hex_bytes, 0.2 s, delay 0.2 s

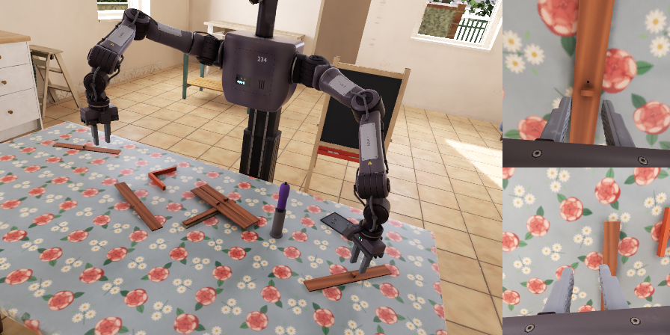R -463 541 1120, 0 100 0, 69 0 72, 30. L 422 727 814, 0 100 1, -35 0 94, 36. Base. Camera 781, 5 46 88, 99 -12 0

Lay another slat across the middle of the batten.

800800800800800800BB080F80287B800800800AD1800800800
